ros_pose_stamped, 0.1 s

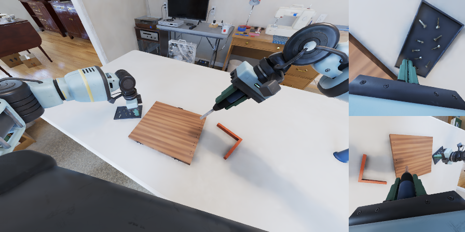R 519 -72 992, 0 50 -87, 0 87 50, 32. L 569 326 775, 0 0 -100, 87 49 0, 2. Base. Head 14 50. Camera 203 19 1262, 62 16 -77, 24 -97 0
right_pose: {position: {x: 0.5194, y: -0.0722, z: 0.9924}, orientation: {x: -0.002, y: -0.967, z: -0.256, w: 0.001}}
right_gripper: {position: 0.0319}
left_pose: {position: {x: 0.5690, y: 0.3265, z: 0.7750}, orientation: {x: 0.504, y: 0.864, z: 0.001, w: 0.000}}
left_gripper: {position: 0.0017}
base: {forward: 0.0000, left: 0.0000, turn_left: 0.000}
head: {pan: 0.247, tilt: 0.874}

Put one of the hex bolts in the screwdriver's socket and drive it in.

right_pose: {position: {x: 0.5185, y: -0.0683, z: 0.9936}, orientation: {x: -0.002, y: -0.966, z: -0.257, w: -0.001}}
right_gripper: {position: 0.0000}
left_pose: {position: {x: 0.5689, y: 0.3267, z: 0.7740}, orientation: {x: 0.503, y: 0.864, z: 0.000, w: 0.000}}
left_gripper: {position: 0.0000}
base: {forward: 0.0000, left: 0.0002, turn_left: 0.000}
head: {pan: 0.249, tilt: 0.874}
